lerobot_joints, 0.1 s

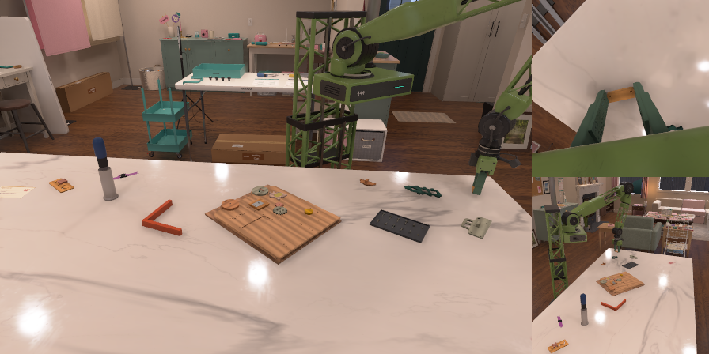R joints -15 64 135 0 -19 -18, 580 141 9, 1 0 -100, 55 -84 0, 42. Torso joints 816. Base. Camera 1111 -1019 593, -77 45 -45, 51 86 0
{"j1.pos": -15.2, "j2.pos": 63.6, "j3.pos": 134.8, "j4.pos": -0.3, "j5.pos": -18.8, "j6.pos": -17.8, "grip.pos": 40, "t1.pos": 815.6, "forward.pos": 0.0, "left.pos": 0.0, "turn_left.pos": 0.0}

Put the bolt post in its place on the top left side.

{"j1.pos": -15.2, "j2.pos": 61.0, "j3.pos": 135.8, "j4.pos": -0.3, "j5.pos": -17.1, "j6.pos": -17.7, "grip.pos": 32, "t1.pos": 815.7, "forward.pos": 0.1, "left.pos": 0.1, "turn_left.pos": 0.0}
